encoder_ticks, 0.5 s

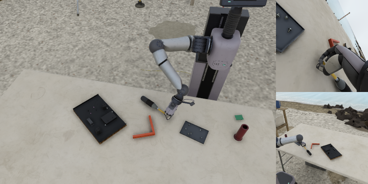R joints 119 61 32 123 42 65 -72, 448 -259 13, -4 -6 -100, 86 -52 -1, 0, tips 15 34 90, 16 45 91, 6 37 57, -8 35 51. Torso joints 694. Base. Camera 1221 -280 1125, -64 -15 -76, -21 98 -1
3401,2742,2413,3453,2527,2789,1229,0,15,34,90,16,45,91,6,37,57,-8,35,51,694,0,0,2048

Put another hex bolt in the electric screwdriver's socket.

3400,2748,2408,3452,2521,2785,1227,0,14,35,89,16,43,90,6,37,56,-8,35,50,694,0,0,2048
